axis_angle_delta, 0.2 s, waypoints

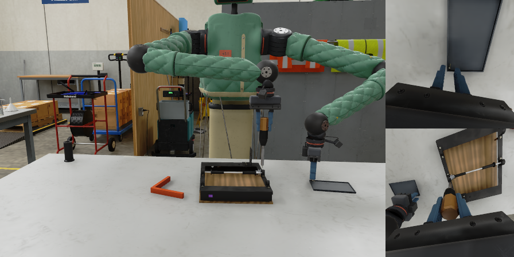R 694 111 227, 3 0 -100, 0 -100 0, 31. L 652 316 30, 1 1 -100, 96 -29 1, 22. Camera 1870 -38 475, -97 -10 -21, -10 99 0

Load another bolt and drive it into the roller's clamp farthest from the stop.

right position: 0.0 0.0 -1.8; gripper: 2.1
left position: 0.0 -0.1 0.0; rotation: -0.71 0.67 -0.22 0.6
